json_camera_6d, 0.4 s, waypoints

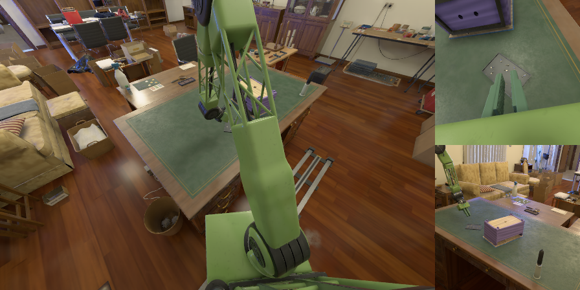R 84 -178 971, 55 6 84, 68 56 -48, 14. Base. Head -5 50. Camera 737, 0 -64 -77
{"arm": {"position": [0.084, -0.178, 0.971], "rotation": [0.497, -0.826, -0.268, 0.675, 0.562, -0.478], "gripper": 0.014}, "base": [0.000, 0.000, 0.000], "head": [-0.088, 0.874]}

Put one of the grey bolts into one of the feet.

{"arm": {"position": [0.111, -0.132, 1.038], "rotation": [0.377, -0.807, -0.455, 0.650, 0.581, -0.491], "gripper": 0.014}, "base": [0.000, 0.000, 0.000], "head": [-0.089, 0.874]}
